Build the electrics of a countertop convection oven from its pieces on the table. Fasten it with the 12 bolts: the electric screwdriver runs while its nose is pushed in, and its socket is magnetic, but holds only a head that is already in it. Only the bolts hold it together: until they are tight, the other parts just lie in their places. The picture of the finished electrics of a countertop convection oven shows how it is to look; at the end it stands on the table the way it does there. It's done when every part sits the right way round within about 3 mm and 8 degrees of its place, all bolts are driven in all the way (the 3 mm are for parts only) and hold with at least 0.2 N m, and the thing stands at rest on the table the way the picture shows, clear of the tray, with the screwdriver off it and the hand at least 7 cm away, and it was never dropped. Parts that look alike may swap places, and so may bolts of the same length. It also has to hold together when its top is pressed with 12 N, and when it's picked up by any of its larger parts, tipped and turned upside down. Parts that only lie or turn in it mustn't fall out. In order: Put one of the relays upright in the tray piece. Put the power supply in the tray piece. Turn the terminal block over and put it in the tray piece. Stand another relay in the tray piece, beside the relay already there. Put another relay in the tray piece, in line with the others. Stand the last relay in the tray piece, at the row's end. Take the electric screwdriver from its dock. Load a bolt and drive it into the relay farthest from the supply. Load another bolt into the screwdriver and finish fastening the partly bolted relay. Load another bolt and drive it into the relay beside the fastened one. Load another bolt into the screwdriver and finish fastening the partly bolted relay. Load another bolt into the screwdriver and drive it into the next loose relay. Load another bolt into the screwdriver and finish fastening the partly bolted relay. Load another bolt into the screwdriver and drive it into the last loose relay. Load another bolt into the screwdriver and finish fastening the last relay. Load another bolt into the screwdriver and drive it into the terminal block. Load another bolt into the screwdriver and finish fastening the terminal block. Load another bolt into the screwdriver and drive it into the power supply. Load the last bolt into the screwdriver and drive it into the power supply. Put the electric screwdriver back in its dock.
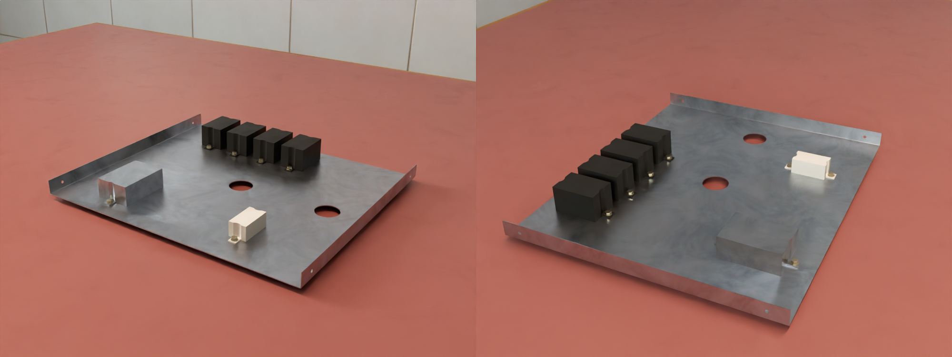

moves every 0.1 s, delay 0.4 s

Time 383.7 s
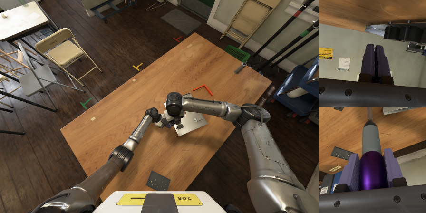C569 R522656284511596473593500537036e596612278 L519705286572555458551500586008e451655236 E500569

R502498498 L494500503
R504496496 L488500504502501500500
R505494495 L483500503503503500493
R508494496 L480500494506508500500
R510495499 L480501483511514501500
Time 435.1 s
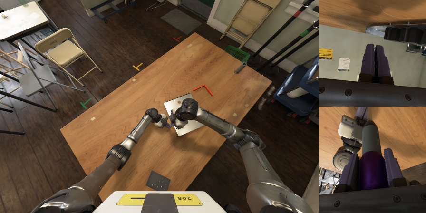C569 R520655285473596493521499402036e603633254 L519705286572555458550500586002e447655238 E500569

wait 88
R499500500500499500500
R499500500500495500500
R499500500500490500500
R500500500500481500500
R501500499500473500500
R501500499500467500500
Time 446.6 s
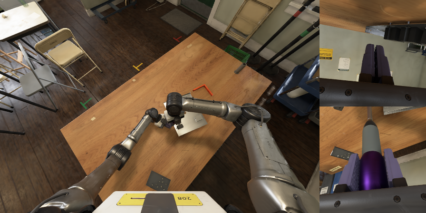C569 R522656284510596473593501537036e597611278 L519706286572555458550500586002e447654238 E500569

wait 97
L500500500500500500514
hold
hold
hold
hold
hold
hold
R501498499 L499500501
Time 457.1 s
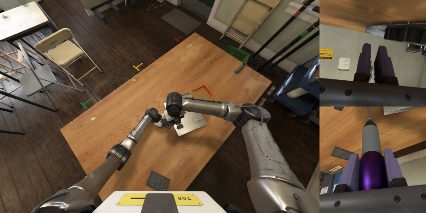C569 R522656284510596473593501537036e597612278 L519706286572555458550500586016e447654238 E500569

R503497498 L496500503
R506494495 L492500505
R510492491e511494498 L487500508501501500500
R515489488 L487497510503502502500
R521487486 L492494511505504504540
R528485486 L501490511509507507540
R533486487 L510488510512511510540
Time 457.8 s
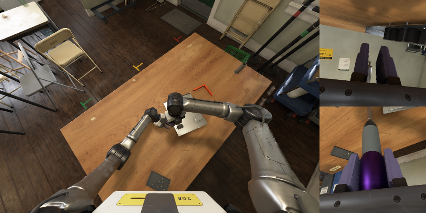C569 R524654282510596473593501537036e599610278 L516706288572555458551500586016e446654239 E500569

R537486487 L516486509515513513540
R539485488 L519485508516513514540e508489519
R539483488 L520484508517513514539
R537482488 L521483509517514514500
R537483488 L521483509517515514500
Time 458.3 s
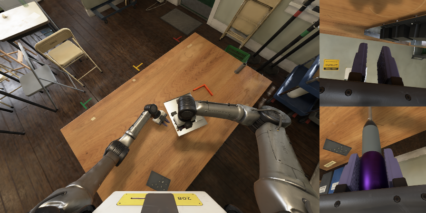C569 R537648275510596473593501537036e614605270 L516701292559569459561494579029e446651245 E500569

R538484489 L521483508517514514500
R538484489 L520483508516514513500
R538484489 L520483508516514513500
R534485489 L518483508516513513500
R528486491 L517484507514511512500
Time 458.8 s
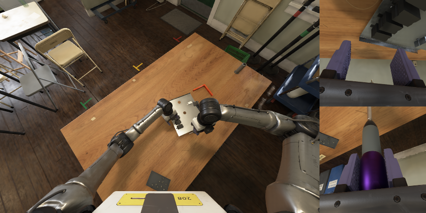C569 R559639268510596473593501537036e632595256 L528692297527593475582492556073e454645256 E500569

R520489493 L512488506511508509500
R513492496 L508492505507506506500
R507496498 L504496503503503503500
L502498501501501501500
L500500500
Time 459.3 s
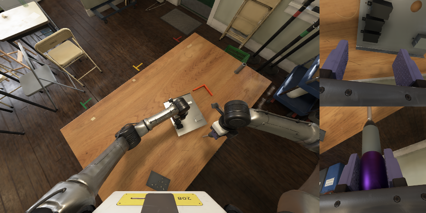C569 R574632264509596473593501537036e644585241 L536684301504600496593498537073e464637263 E500569

hold
hold
hold
hold
R500500500 L500502500
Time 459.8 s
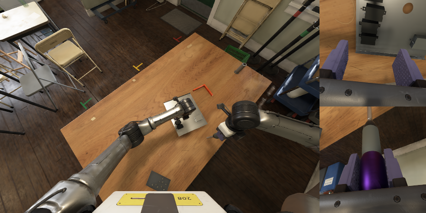C569 R577631263510596473593501537036e645584238 L538683302500600500594500533073e466636264 E500569

R500506500 L500507500e499506501
R500514500 L501515500e499515502
R500522500e500522501 L500522500e499524501
R500526500e500526501 L500527500e500529500
R500529501e500529501 L500530500e500532500
R500530500e500531501 L500531500e500533501
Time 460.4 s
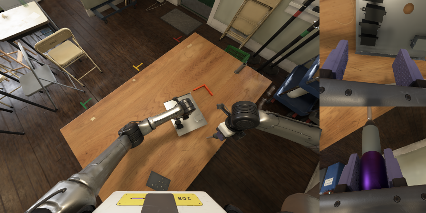C569 R577634263510596473593501537036e645586238 L538686302500600500594500533073e465638264 E500569

R500527500e501529501 L500529500e499533503
R500522500e501524502 L501523500e499530504
R501515501 L501515501e499524505
L501507501
R500500500
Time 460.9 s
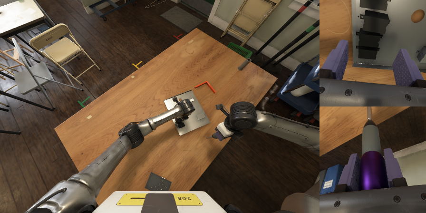C568 R575635265510596473593501537036e644587240 L536687303500600500594500533073e464638265 E500569

hold
hold
hold
hold
hold
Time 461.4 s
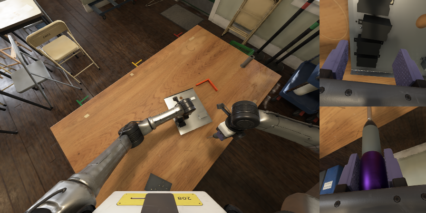C568 R576631266510596473593501537036e645584241 L537683305500600500594500534073e465635266 E500569

hold
hold
hold
hold
hold
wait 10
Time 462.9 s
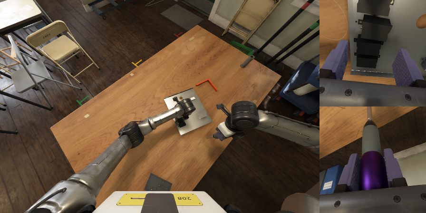C568 R576631266510596473593501537036e645584241 L537683305500600500594500534073e465635266 E500569

hold
hold
hold
hold
hold
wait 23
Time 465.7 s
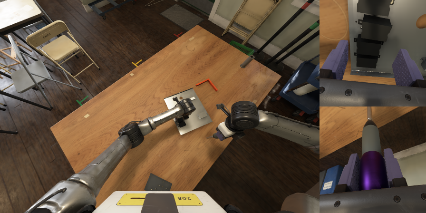C568 R576631266510596473593501537036e645584241 L537683305500600500594500534073e465635266 E500569

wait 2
L500500500500500500494
L499501502501500500500
L499503503
L497506506503500501504
L496510509504500502500
L496513511504500502500
L497514510504500501495
L499513508503501501500
L499513505
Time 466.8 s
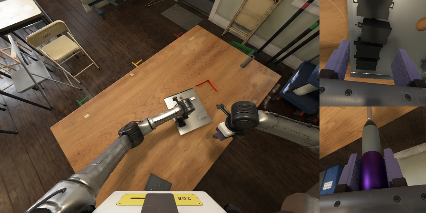C568 R576631266510596473593501537036e645584241 L536685306499600503594500533067e465635266 E500569

L500512503501500500505
L500511501
L500508500
L500506500
hold
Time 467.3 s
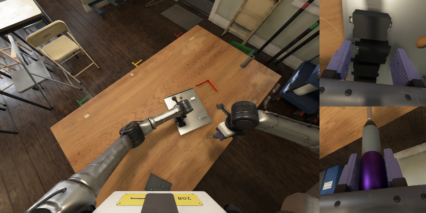C568 R576631266510596473593501537036e645584241 L535692310497600507594500533062e467635266 E500569

hold
L500500500500500500460
L500500500500500500460
L500500500500500500460
hold
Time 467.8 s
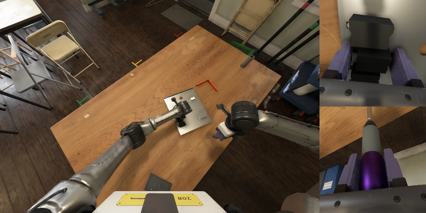C568 R576631266510596473593501537036e645584241 L535696310497600508594500533062e467635265 E500569

L500500500500500500460
L500500500500500500490
L500500500500500500490
L500500500500500500490
hold
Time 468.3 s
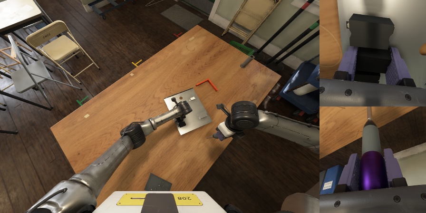C568 R576631266510596473593501537036e645584241 L535696310497600508594500533044e467635265 E500569

hold
hold
hold
hold
hold
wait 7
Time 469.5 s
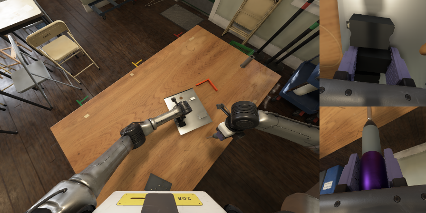C568 R576631266510596473593501537036e645584241 L535696310497600508594500533044e467635265 E500569

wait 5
L501498500
L501493500
L501487500
L500483500499499500500
L498483499497498499500
L495487499494496498500
L494492499493496498500
hold
L499499500499499499500
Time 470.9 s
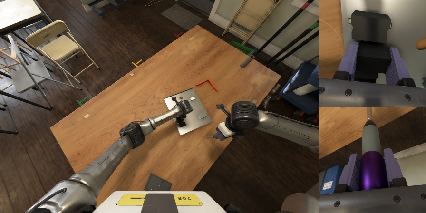C568 R576631266510596473593501537036e645584241 L535689310498600506594500534044e466635266 E500569

hold
hold
L500500500
hold
hold
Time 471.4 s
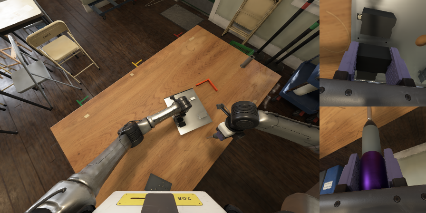C568 R576631266510596473593501537036e645584241 L534687310500600500592500538044e464635267 E500569

hold
hold
hold
hold
hold
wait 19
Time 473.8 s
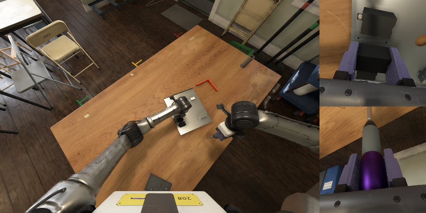C568 R576631266510596473593501537036e645584241 L533687310500600500592500538044e464635267 E500569

hold
hold
hold
hold
hold
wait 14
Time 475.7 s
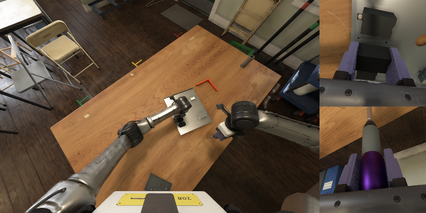C568 R576631266510596473593501537036e645584241 L533687310500600500592500538044e464635267 E500569

hold
hold
hold
hold
hold
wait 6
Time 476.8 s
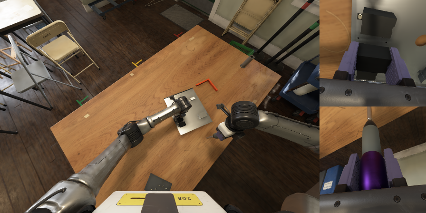C568 R576631266510596473593501537036e645584241 L533687310500600500592500538044e464635267 E500569

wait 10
L500501500
L500505501
L500509501
L500513501
L500514501
L500512500
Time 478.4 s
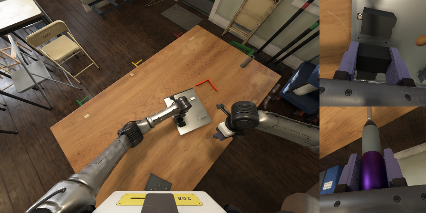C568 R576631266510596473593501537036e645584241 L533687310500600500592500538044e464636266 E500569

L500509499
hold
L500502500
hold
L501501501
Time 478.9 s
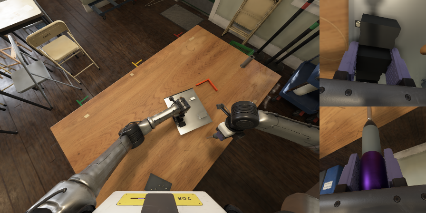C568 R576631266510596473593501537036e645584241 L533694310500600500592500538044e466636265 E500569

L501502501
L500502501
L499502500
L499502500
hold
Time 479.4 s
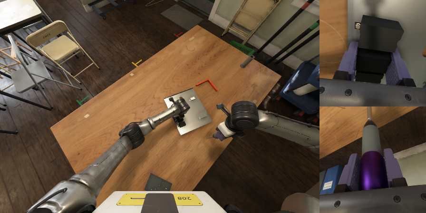C568 R576631266510596473593501537036e645584241 L533695310500600500592500538044e466636265 E500569

hold
hold
L499501501
hold
hold
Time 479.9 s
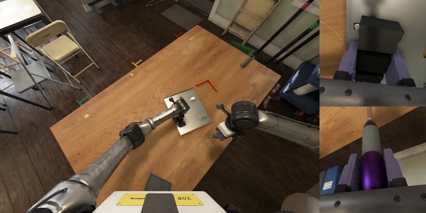C568 R576631266510596473593501537036e645584241 L533696310500600500592500538044e466636265 E500569

hold
hold
L499501500500500500514
L499500500500500500512
L499499500
Le498498503
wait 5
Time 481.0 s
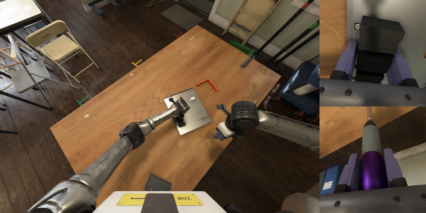C568 R576631266510596473593501537036e645584241 L533696310500600500592500538056e466636266 E500569

hold
hold
hold
hold
hold
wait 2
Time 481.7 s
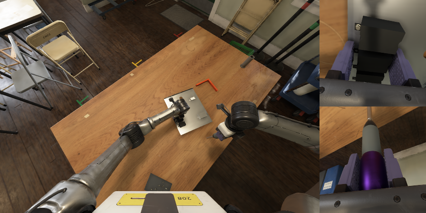C568 R576631266510596473593501537036e645584241 L533696310500600500592500538056e466636266 E500569

hold
hold
hold
hold
hold
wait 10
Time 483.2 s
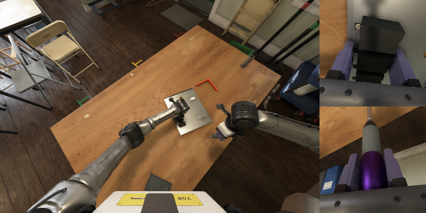C568 R576631266510596473593501537036e645584241 L533696310500600500592500538056e466636266 E500569

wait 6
R500497500 L500497500
R500491500e500492500 L500491500e500491500
R500482500e500483500 L500483500e501482500
R501475501e500474500 L501476501e501474500
R501471501e500471500 L501472501e501471500
R500469501e500469500 L500470500e501468500
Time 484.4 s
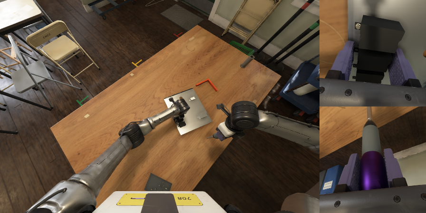C568 R576630266510596473593501537036e645583241 L533694310500600500592500538056e465635266 E500569

R500470500e499470500 L500471500e501468499
R500473500e499473499 L500474500e502469498
R500479500e499479499 L500480499e502473497
R500488500 L500488499e502481496
hold
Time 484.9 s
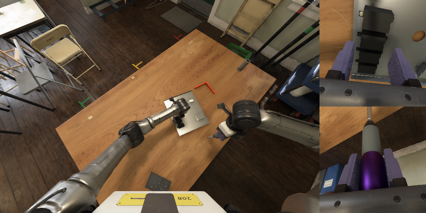C569 R576627264510596473593501537036e644580240 L533691308500600500592500538056e465633265 E500569

R500499500
hold
L500499501
hold
hold
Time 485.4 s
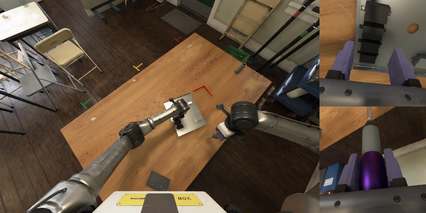C568 R576633265510596473593501538036e645584241 L533697309500600500592500539056e466637264 E500569

hold
hold
hold
hold
hold
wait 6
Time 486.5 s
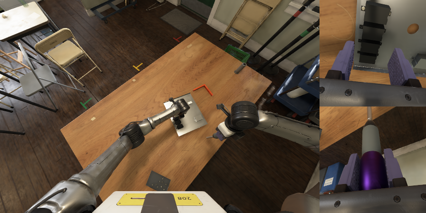C569 R577632263510596473593501537036e645584238 L534696307500600500593500538056e466636263 E500569

hold
hold
hold
hold
hold
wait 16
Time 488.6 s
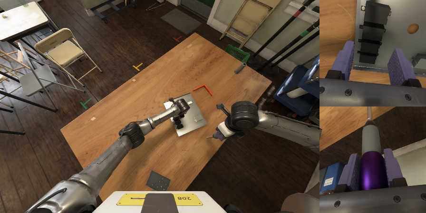C569 R577632263510596473593501537036e645584238 L534696307500600500593500538056e466636263 E500569

hold
hold
hold
hold
hold
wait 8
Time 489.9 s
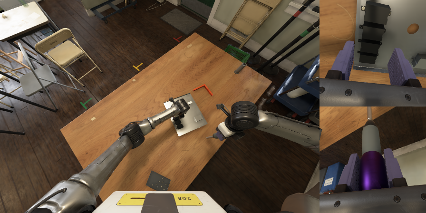C569 R577632263510596473593501537036e645584238 L534696307500600500593500538056e466636263 E500569

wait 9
L500500500500501500460
R498499501 L499500497501504500460
R496500503 L497500492501510499460
R493503506 L494502485502519499460
R490505509 L491503479503528498463
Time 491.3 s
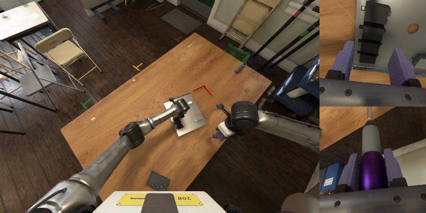C569 R577632263510596473593501537036e645584238 L534696307500600500593500537056e466636263 E500569

R486507512 L490503471504537498500
R482509515 L488503466504542498500e464508498
R479511516 L486505463505544498500
R478513518 L483506463506545499500
R477514518 L484506463506545500500
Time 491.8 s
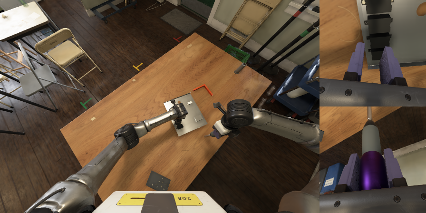C569 R573634266510596473593501537036e642587244 L531697298503600504600497498019e456641261 E500569

R478513518 L486504463506546500500e472494507
R478512520 L486503461506546501500
R478512521 L485504459506545501500
R477513519 L485505458505544502500
R477512518 L485505459506544502500
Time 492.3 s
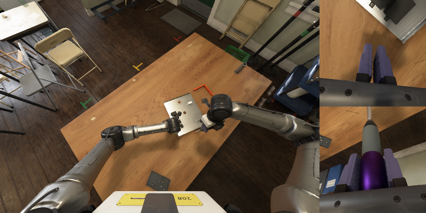C569 R561641275510596473593501537036e632596256 L523699279511599509567500426007e438642262 E500569

R477512518 L486503461506544503500e492489511
R478512519 L487502461506543503500
R478513519 L486502460505543503500
R478513519 L484503457505544504500e504490512
R477513519501500499500 L482503457505544505500
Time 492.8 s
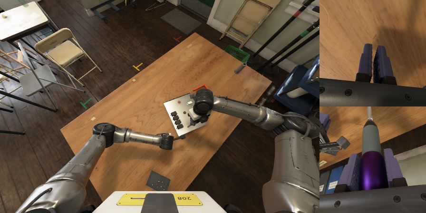C569 R549648285510596473593501537036e620602267 L515702257515598510493511401007e430638265 E500569

R477513519 L482503456505544505500
R478513518 L482504456504544505500e512499503
R480513517 L482505456503544506500e502511490
R483512515 L482505456502544506500e494520478
R486511512 L481506456501544507500e490523472
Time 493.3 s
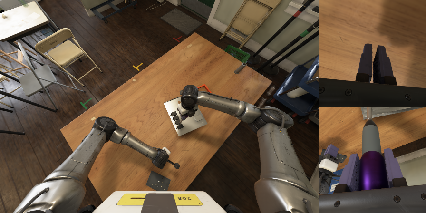C569 R538656295511596474593500537036e607607274 L507703235515599508424516437007e432633271 E500569

R490510509 L482506458500544507500e491522470
R494508507 L484506459499544507500e493521470
R497505504 L485507461498542506500e495519470
R499503502 L485508463497539506500e496517471
L487510471498531505500e496513476
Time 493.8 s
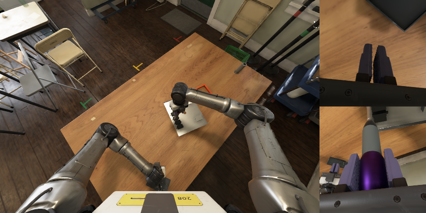C569 R529662302511596474593500537036e597611279 L497706212507600502401507512007e431642260 E500569

L491511480498522503500e497510481
L496510490499512502500e496507486
L498507496e495505489
L500504499500501500500
L500502500
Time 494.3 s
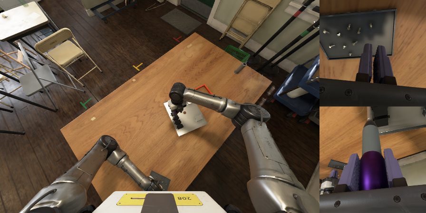C569 R528665303511596474593500537036e596611279 L490710195497600496426500567007e429650247 E500569

hold
hold
hold
hold
hold
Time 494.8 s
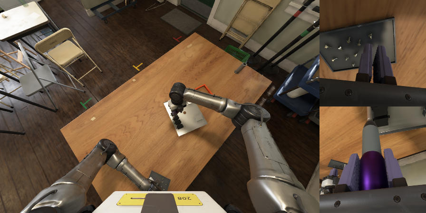C569 R528664303511596474593500537036e596611279 L490712194496600496429500570007e427651244 E500569

hold
hold
hold
hold
hold
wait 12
